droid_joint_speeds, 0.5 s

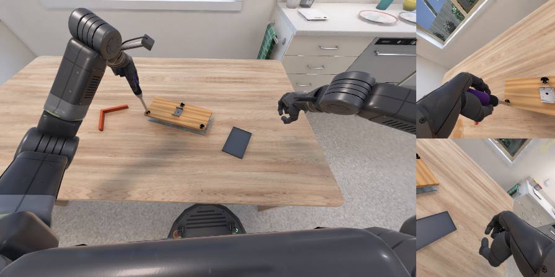R joints 112 77 -110 129 59 -64 61, 433 -299 162, -1 0 -100, 100 0 -1, 1, tips 17 35 106, 18 59 107, 6 43 74, -10 40 66, -21 39 60. L joints 67 31 -37 98 31 -108 43, 576 243 223, -3 7 -100, -97 -26 1, 23, tips 14 -27 124, 24 -64 125, 6 -65 125, -10 -43 56, -22 -42 51. Torso joints 245. Base. Head -3 53. Camera 107 -5 560, 53 -4 -85, -6 -100 0

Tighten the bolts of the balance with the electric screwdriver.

[0.00, 0.00, 0.00, 0.00, 0.00, 0.00, 0.00, 0.99, 0.000, 0.000, 0.000, 0.000, 0.000, 0.000, 0.000, 0.000, 0.000, 0.000, 0.000, 0.000, 0.000, 0.000, 0.000, -0.06, 0.01, -0.01, 0.01, -0.03, 0.05, 0.02, 0.91, 0.000, 0.000, 0.000, 0.000, 0.000, 0.000, 0.000, 0.000, 0.000, 0.000, 0.000, 0.000, 0.000, 0.000, 0.000, 0.000, 0.000, 0.000, 0.000, 0.00, 0.00]
